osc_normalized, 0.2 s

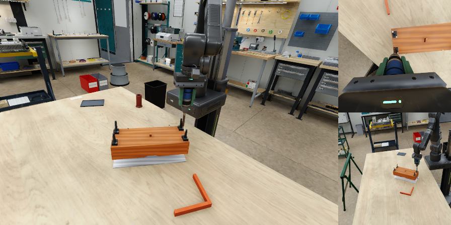R 344 174 257, 1 1 -100, 83 -56 0, 36. Base. Camera 857 570 552, -64 -61 -48, -71 70 7

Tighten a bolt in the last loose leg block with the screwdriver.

[-0.003, 0.002, -0.019, 0.000, 0.000, 0.000, 0.52, 0.000, 0.000, 0.000]
